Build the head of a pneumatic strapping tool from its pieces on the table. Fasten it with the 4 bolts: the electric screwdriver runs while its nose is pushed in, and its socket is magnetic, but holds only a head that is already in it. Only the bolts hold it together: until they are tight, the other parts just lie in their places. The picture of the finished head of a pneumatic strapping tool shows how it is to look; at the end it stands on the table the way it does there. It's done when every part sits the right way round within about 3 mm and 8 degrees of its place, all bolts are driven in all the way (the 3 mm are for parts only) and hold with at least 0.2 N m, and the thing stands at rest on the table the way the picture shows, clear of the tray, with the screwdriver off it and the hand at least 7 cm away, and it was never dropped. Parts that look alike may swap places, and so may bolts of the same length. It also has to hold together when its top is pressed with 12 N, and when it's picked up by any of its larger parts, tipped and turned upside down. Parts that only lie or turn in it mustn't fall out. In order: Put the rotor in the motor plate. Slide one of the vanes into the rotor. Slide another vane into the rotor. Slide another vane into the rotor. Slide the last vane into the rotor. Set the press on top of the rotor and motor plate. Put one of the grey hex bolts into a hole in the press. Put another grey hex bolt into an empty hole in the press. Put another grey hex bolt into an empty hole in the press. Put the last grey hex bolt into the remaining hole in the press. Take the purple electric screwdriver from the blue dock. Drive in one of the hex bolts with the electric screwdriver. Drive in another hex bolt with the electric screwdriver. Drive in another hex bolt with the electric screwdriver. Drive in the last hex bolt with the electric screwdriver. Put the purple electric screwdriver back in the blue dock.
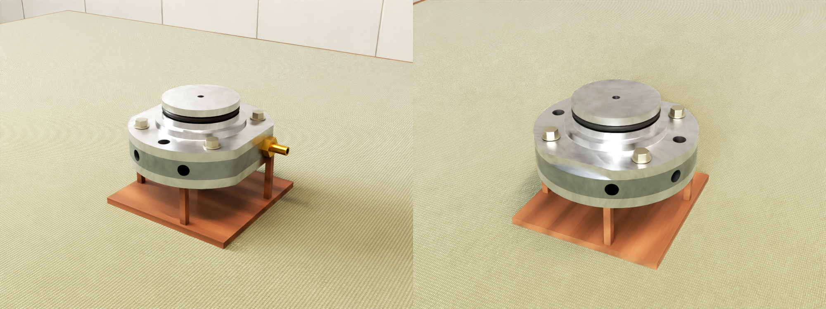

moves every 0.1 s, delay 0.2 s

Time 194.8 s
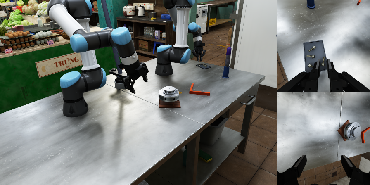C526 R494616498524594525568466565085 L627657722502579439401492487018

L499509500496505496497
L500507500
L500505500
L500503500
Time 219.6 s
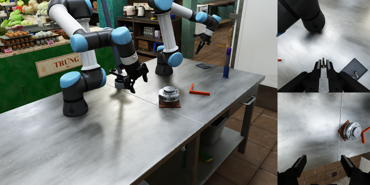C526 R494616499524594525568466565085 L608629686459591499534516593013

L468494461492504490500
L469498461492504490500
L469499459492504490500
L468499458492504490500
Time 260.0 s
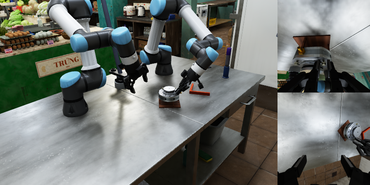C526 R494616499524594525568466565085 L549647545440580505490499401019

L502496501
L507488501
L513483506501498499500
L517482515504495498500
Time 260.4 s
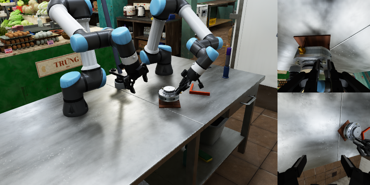C526 R494616499524594525568466565085 L551644546440580505490499401019

L519484525507491497503
L521488534509488496500
L523490541510486496495
L524491543511485495500
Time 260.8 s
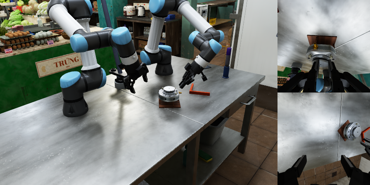C526 R494616498524594525568466565085 L558638556442582505503508400022

L525490545512483494497
L525491545512482494500
L525491546512480494500
L524493545512480494500
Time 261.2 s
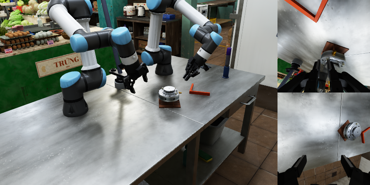C526 R494616499524594525568466565085 L568634575447585504528522407018

L524495545513479493500
L524497546514477493503
L524499545513477493503
L525500544512476493503
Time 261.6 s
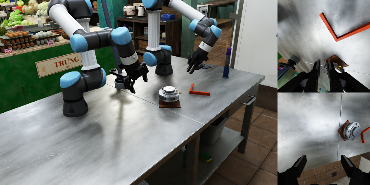C526 R494616499524594525568466565085 L579632598454589503563535430022

L524501544512476493495
L524502545512475493500
L524502545512474493500
L525500546512473493500
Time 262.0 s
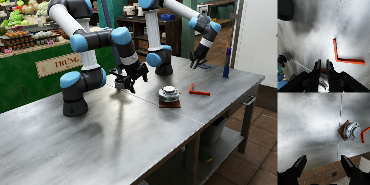C526 R494616499524594525568466565085 L588632615460592502583537459016

L525500546511473493500
L525500547510472492500
L524500546510472492500
L525498546509472493503
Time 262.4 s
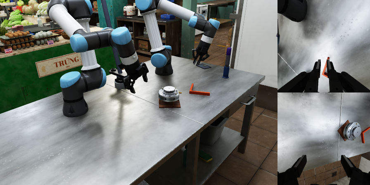C526 R494616499524594525568466565085 L598633635468595501595532503016

L526499547508472493500
L526500547508472493497
L526501545508472494500
L527502545507472494500
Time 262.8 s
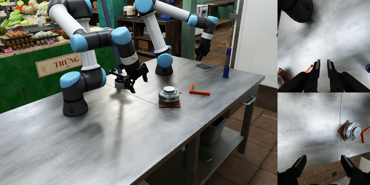C526 R494616499524594525568466565085 L609632657477597500585519550012

L526505544506473493500
L526509544505473493500
L525513544504473494500
L523518542504475495500
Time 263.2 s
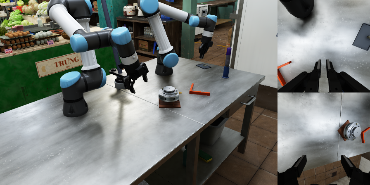C526 R494616499524594525568466565085 L620635677485599500559509581013

L523522542504476494503
L523523542503477494500
L522523541502478495494
L522525541502479495500
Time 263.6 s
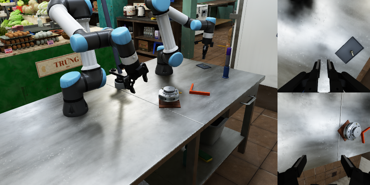C526 R494616499524594525568466565085 L628643693491600499531503595016

L522525541502481495500
L521522539501483496500
L519518532501486496500
L515516525501489497500
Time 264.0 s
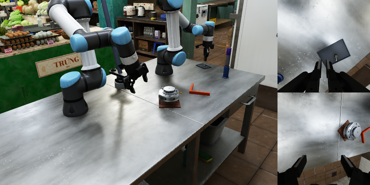C526 R494616498524594525568466565085 L636653710497600499503501600012

L509513516501493498500
L505511509501496498500
L503509504
L501506501
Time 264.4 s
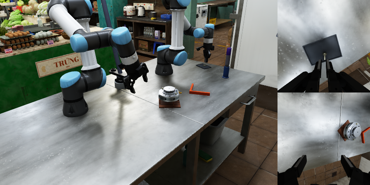C526 R494616499524594525568466565085 L640659718499600499490501600012

L500503500
L500501500
hold
hold
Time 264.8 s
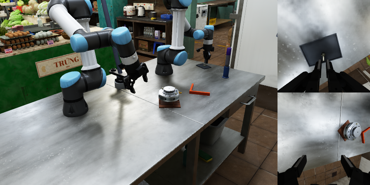C526 R494616499524594525568466565085 L641661718500600500490500600012

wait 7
L500501500
L499503500
L499505499
L499506499500499500500
L499505500
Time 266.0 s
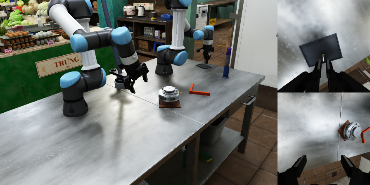C526 R494616499524594525568466565085 L640662718500600500490500600012

L500505500
L500505500
L500505500
L500505500
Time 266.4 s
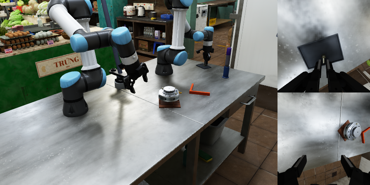C526 R494616499524594525568466565085 L640664718500600500489500599012

L500505500
L500505500
L500500500
hold
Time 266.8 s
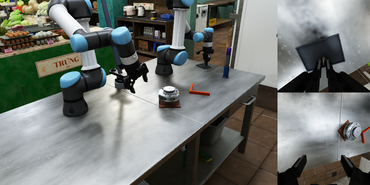C526 R494616499524594525568466565085 L640666718500600500489500599012

hold
hold
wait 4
L500500500500500500495
hold
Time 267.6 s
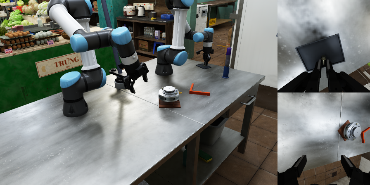C526 R494616499524594525568466565085 L640666718500600500490500599012

hold
hold
hold
L500500500500500500497
hold
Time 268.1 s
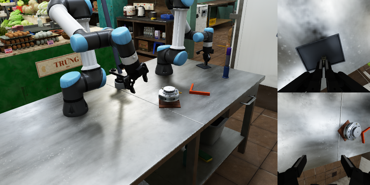C526 R494616499524594525568466565085 L640666718500600500490500599005

hold
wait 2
L500496499500501500500
L501488499500502500500
L501485499500510500500
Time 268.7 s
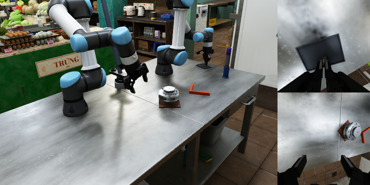C526 R494616499524594525568466565085 L640664718500600500491500600005

L499489498500522500500
L497495497500532500500
L497498497500537501500
L497499496500538501500
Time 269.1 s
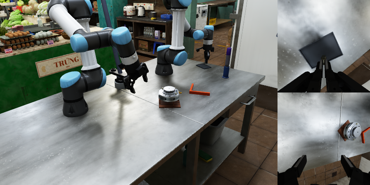C526 R494616499524594525568466565085 L640660717500600500520500598005

L497499496500539500500
L497500496500539500500
L497500497500539500500
L498502497500535500500
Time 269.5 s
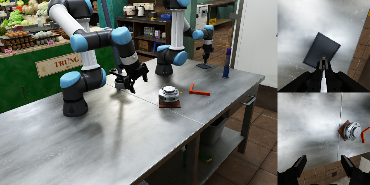C526 R494616499524594525568466565085 L639660715500600500570500571005

L499506497500527500500
L499510498500517500500
L499511500500508500500
L499509500
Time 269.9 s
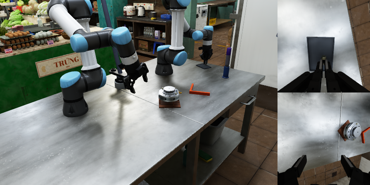C526 R494616499524594525568466565085 L638663714500600500593500537005

L500506500
L500503501
hold
L500500500
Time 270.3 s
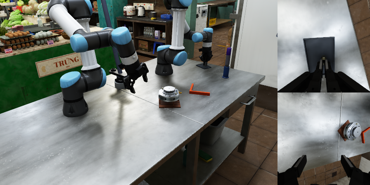C526 R494616499524594525568466565085 L638666715500600500594500535005

hold
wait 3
L500500500500500500505
hold
hold
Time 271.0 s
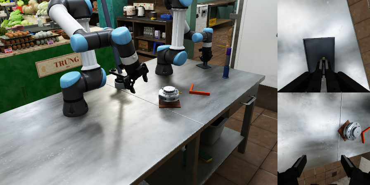C526 R494616499524594525568466565085 L638665714500600500594500535010

hold
L500498500
L500491500
L500485500498495500500
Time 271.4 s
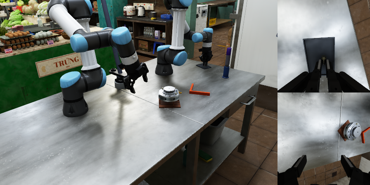C526 R494616499524594525568466565085 L638665714500600500594500535011

L500487501495482499500
L499493501492471499505
L499496502490466500500
L499496502489465501500
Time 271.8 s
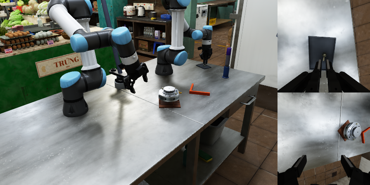C526 R494616499524594525568466565085 L638660715502600494582502557012

L499497501489465502500
L500497502488464503500
L500498502488465504500
L499498502488465505500
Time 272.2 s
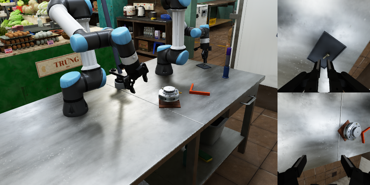C526 R494616499524594525568466565085 L637659715507598479542516590016

L499498502487466507503
L499498503486467508503
L499498503486467509496
L499499503486467511500
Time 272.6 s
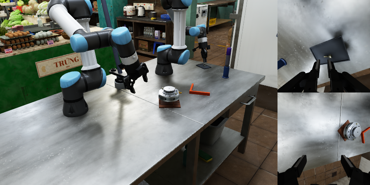C526 R494616499524594525568466565085 L637658716513593466490536593019

L499499502486468512500
L499498502485469512500
L499498502484470513500
L500500503484470515500
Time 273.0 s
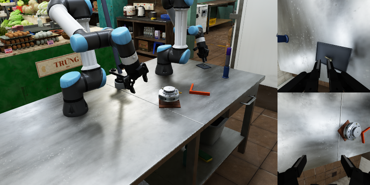C526 R494616499524594525568466565085 L636657718518586452438548562016

L500500502484470517500
L500500502484471517503
L499501502483472518500
L499502501482473519500
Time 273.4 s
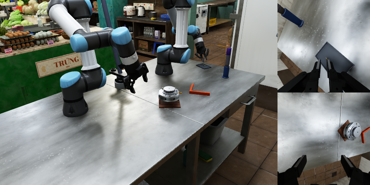C526 R494616499524594525568466565085 L636657718522578442411541521020

L500502502482474520500
L500503502484477519500
L500504501487482516500
L500505500490487512500
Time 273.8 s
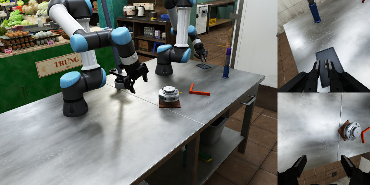C526 R494616498524594525568466565085 L636658719526568431404513477019

L499507500495493506500
L499509500
L500507500
hold
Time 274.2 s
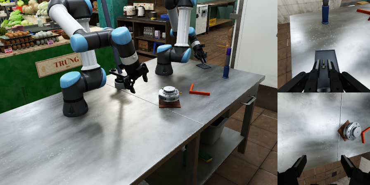C526 R494616499524594525568466565085 L636661719527564428407500464019

L500501500
hold
hold
hold
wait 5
